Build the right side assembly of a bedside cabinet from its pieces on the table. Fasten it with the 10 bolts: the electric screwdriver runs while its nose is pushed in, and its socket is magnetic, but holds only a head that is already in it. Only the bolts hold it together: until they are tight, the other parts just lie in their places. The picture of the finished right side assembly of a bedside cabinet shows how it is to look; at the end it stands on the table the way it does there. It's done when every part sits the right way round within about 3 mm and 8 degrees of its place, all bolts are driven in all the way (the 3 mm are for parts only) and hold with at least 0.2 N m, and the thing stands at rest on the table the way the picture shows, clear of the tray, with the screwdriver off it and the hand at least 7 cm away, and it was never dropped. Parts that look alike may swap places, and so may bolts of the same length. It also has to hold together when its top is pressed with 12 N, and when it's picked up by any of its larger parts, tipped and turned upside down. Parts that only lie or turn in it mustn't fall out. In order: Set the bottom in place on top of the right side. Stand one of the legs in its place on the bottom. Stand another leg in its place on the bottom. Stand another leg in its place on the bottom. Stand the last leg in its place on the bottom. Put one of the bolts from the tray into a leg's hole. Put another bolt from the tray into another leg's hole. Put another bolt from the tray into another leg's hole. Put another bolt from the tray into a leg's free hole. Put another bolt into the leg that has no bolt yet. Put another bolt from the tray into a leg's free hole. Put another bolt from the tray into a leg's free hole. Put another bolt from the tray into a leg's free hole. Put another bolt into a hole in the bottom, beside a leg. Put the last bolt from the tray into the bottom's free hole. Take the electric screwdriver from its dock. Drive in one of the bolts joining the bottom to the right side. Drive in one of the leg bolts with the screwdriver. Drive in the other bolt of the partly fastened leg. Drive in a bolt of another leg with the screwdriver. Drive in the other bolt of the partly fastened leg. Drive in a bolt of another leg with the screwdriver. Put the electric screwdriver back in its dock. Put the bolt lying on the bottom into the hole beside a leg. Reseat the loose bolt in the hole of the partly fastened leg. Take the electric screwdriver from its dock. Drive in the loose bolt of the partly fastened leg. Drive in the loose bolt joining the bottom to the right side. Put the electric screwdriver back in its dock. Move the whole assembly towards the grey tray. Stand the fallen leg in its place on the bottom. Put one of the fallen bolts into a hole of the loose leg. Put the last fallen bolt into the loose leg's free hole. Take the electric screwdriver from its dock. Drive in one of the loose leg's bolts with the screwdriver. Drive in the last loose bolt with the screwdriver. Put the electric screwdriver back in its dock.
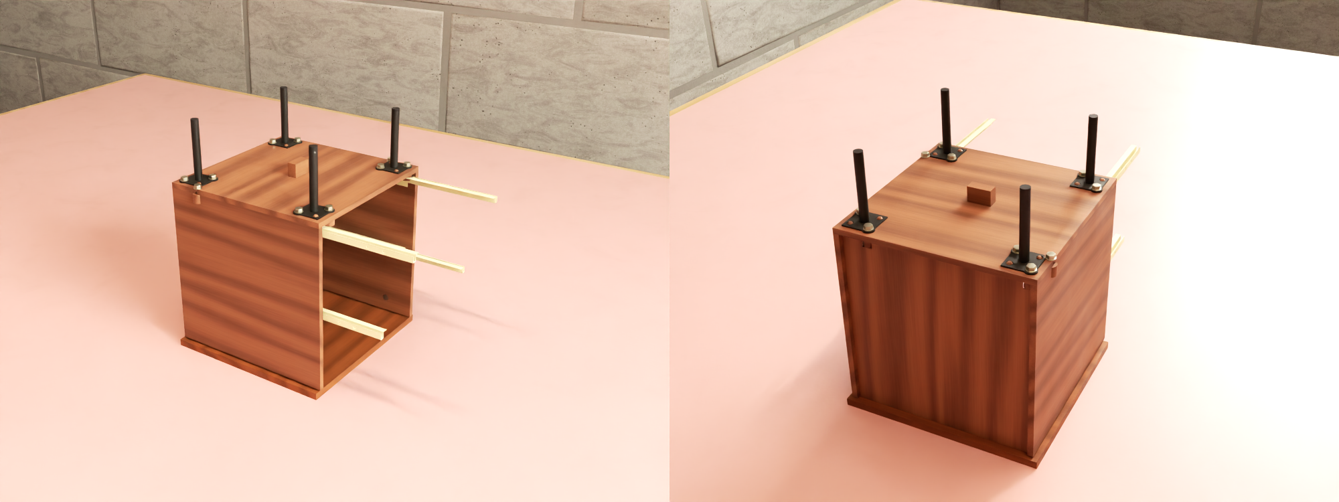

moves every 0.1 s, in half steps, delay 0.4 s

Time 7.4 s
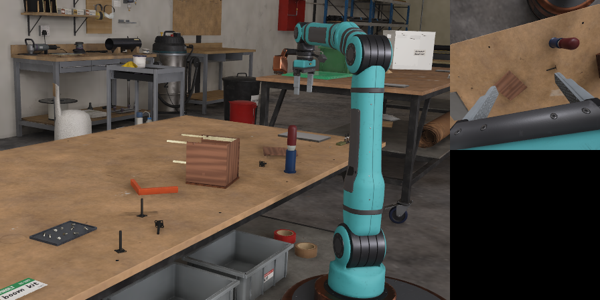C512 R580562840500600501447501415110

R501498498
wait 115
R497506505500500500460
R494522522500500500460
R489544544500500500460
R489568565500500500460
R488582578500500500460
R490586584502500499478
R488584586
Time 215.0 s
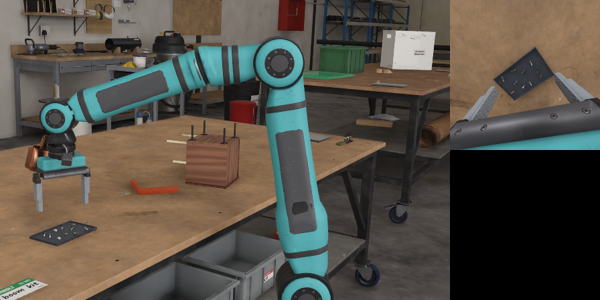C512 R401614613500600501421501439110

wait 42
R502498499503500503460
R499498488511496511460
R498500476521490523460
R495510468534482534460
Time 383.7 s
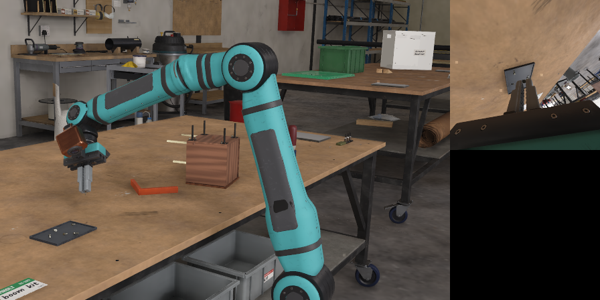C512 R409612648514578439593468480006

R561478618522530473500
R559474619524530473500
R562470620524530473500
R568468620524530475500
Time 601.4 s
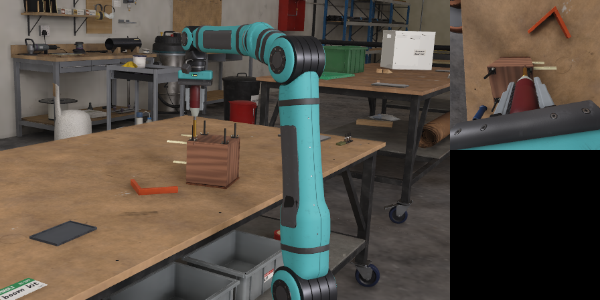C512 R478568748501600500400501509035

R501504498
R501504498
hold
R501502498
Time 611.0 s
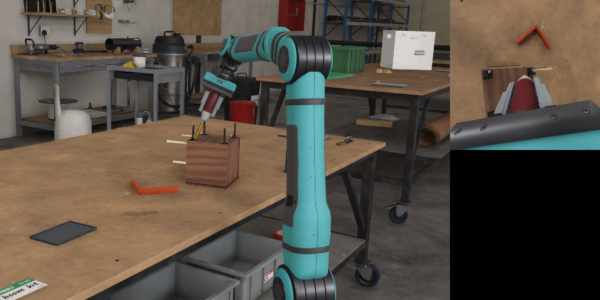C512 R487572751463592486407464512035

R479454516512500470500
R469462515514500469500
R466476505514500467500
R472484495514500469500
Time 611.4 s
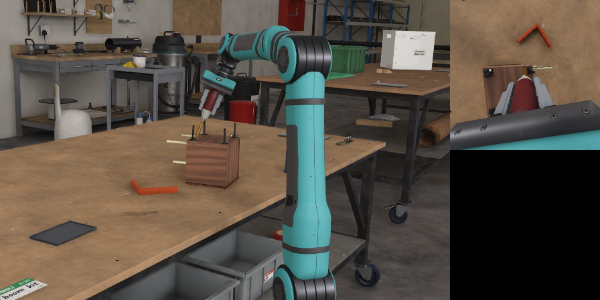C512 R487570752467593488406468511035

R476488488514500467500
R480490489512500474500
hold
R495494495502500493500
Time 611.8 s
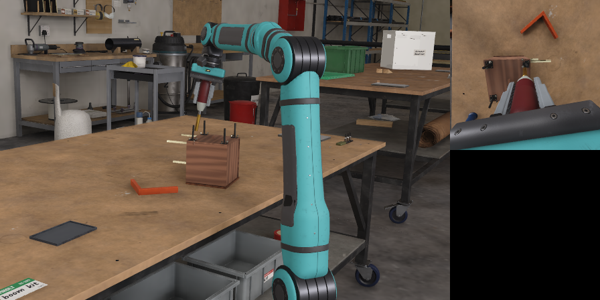C512 R482564755485599495401486509035

hold
hold
hold
hold
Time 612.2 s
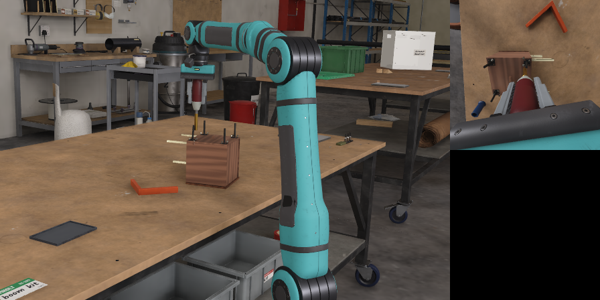C512 R479564754499600501400499509035

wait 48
R501500496
R502510493
R504520493501500502500
R511524493500500508500
R515522496503500518500
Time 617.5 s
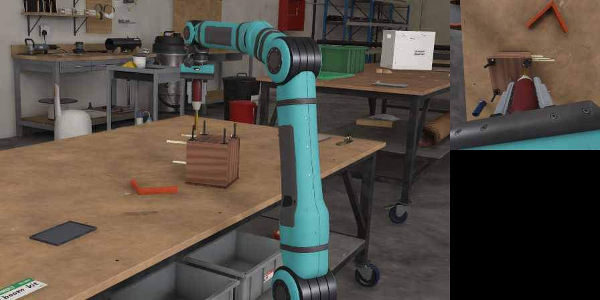C512 R479563753500600501400500509035

R524514496503500526500
R528508495505500532500
R529504494506500536500
R531504494507500540500
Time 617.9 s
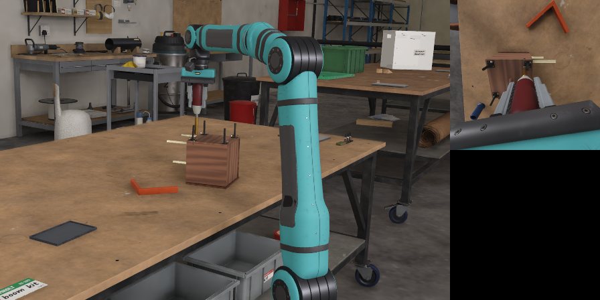C512 R479567753497600501400497509035

R531506494507500540500
R529506494506500536500
R519506495502500524500
hold
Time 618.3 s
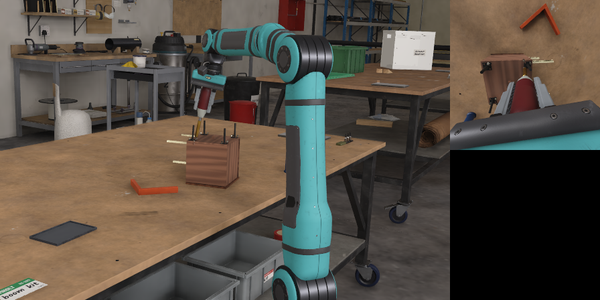C512 R484570752479598504403478508035

R501502498
R499500496502498499500
R499500496504492499500
R499502496508484500500
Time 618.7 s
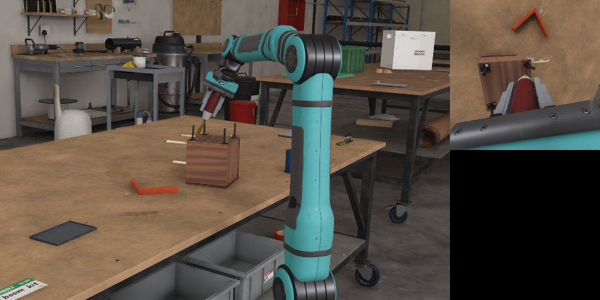C512 R488571752460592506409460507035

R499502496512472499500
R499504496516464498500
R499502496517458495500
R497502497519458493500
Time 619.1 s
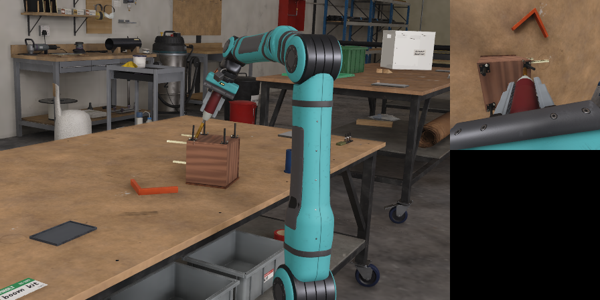C512 R488572752460591506409460505035

R496500499517462493500
R495498497512472492500
R494500500500498492500
R494498500492522492500
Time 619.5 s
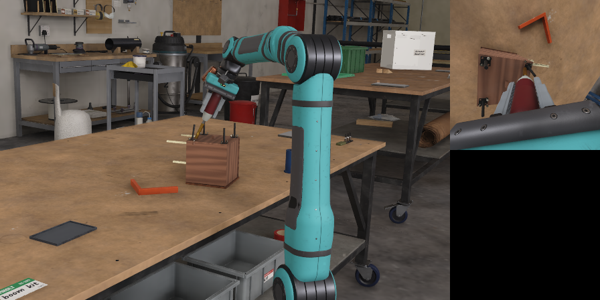C512 R488573751460592506409462482035

R496498499484538494500
R498498499482542496500
R498500499484544500500
R499500496484544500500
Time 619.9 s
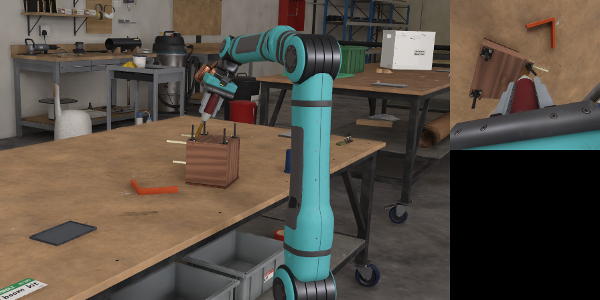C512 R487572752464593506411467469035

R499500496484546502500
R499500498484544502500
R499500498484544502500
R498500499484544500500
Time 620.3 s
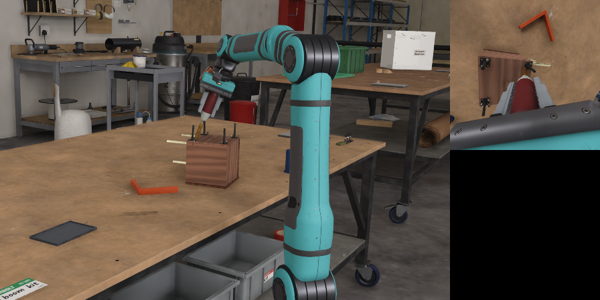C512 R487572752466594505406466495035

R497500497484544500500
R499500498484544500500
R499500498484544502500
R499498498488538501500
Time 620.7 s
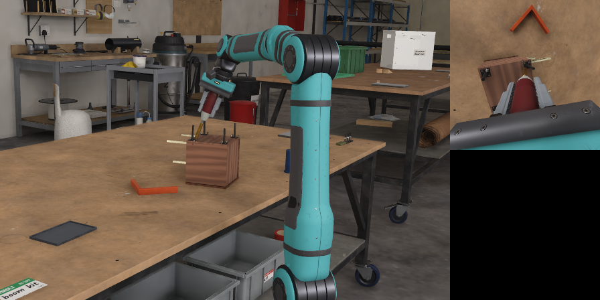C512 R487572752466594505409466523035

R498498499495520495500
R493496498501498489500
R491496498505480486500
R489492497507470481500
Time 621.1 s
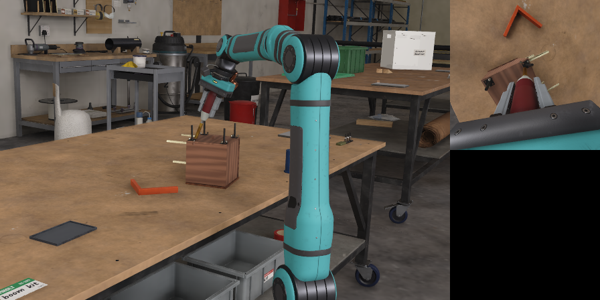C512 R486572752466594505419468549035

R487492497507466479500
R483492498506466478500
R482492501504466476500
R482492501502468477500
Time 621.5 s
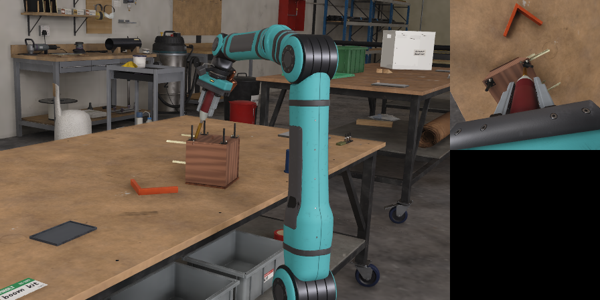C512 R485572752471596505417472548035

R482492501500468477500
R481492499500472477500
R483494498499476480500
R485494498500482484500
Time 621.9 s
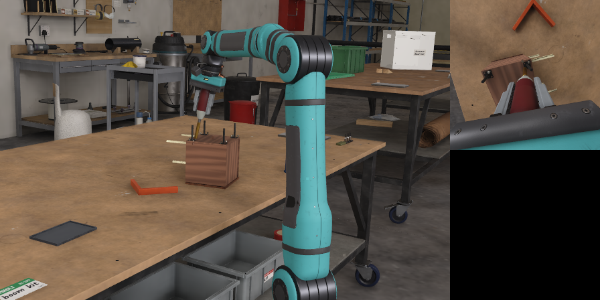C512 R482571752484599503405484528035

R491496498499488490500
hold
hold
hold
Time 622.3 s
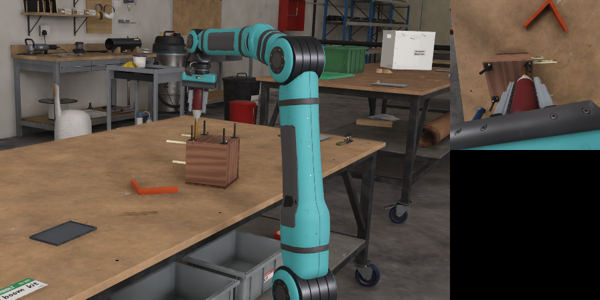C512 R479570753497600501401497512035

hold
hold
hold
hold
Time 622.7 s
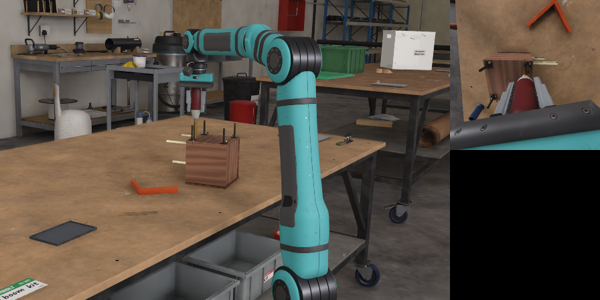C512 R478570753500600501400500508035

hold
hold
hold
hold
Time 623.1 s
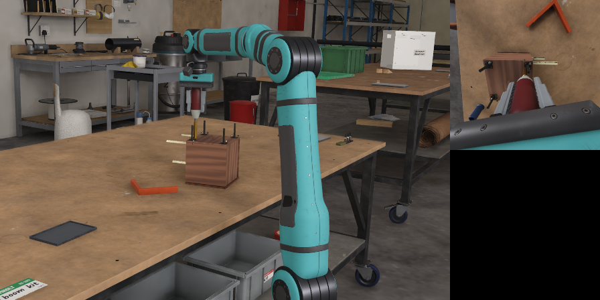C512 R478570753500600501400500508035

hold
hold
hold
hold
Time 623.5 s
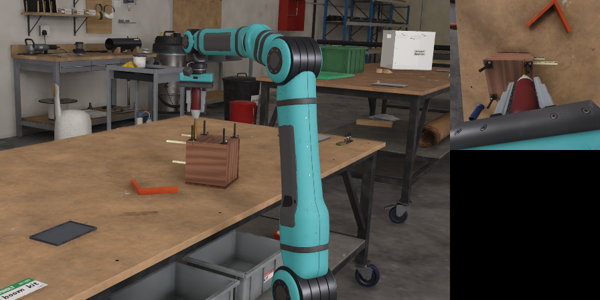C512 R478570753500600501400500509035

hold
R501500498
R499504498
R499506498
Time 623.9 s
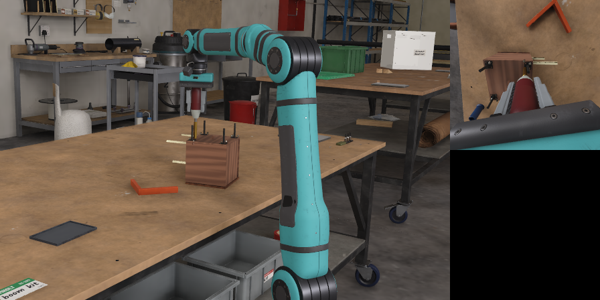C512 R478570753500600501400500509035

R499506498
R499506498
hold
R501506498
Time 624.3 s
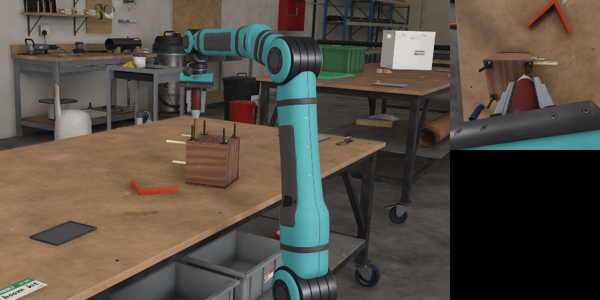C512 R478571753500600501400500509035

R501506498
hold
R499506498
R499506498
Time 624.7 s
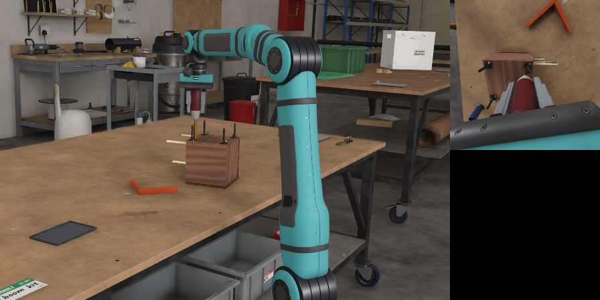C512 R478571753500600501400500509035

hold
R499506498
hold
R501506498
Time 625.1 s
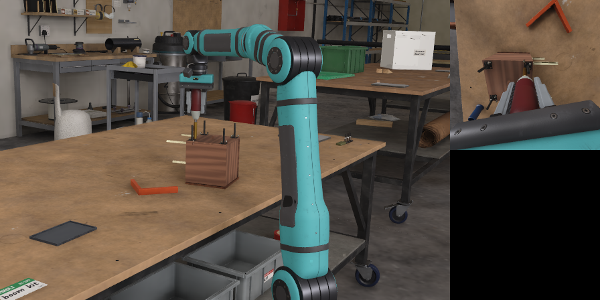C512 R478572753500600501400500509035

hold
R501506498
hold
hold
